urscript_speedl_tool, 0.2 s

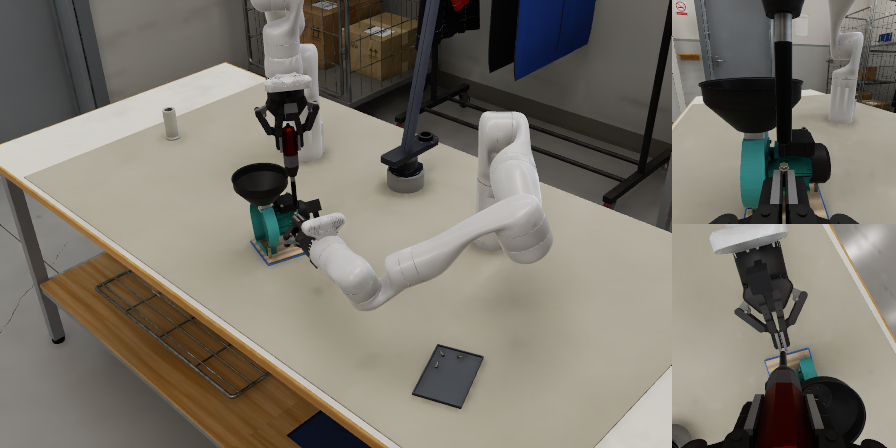R -127 757 1498, 0 100 0, -98 0 -18, 30. L -117 951 1478, -41 12 90, 91 0 41, 2. Camera 1095, -2 54 84, 100 4 0

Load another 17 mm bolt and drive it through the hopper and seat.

speedl(in_tool([0.000, 0.000, 0.000, 0.00, 0.00, 0.00]), a=5) # right
rq_move(198) # right
speedl(in_tool([0.036, -0.001, -0.001, 0.00, 0.00, 0.00]), a=5) # left
rq_move(254) # left
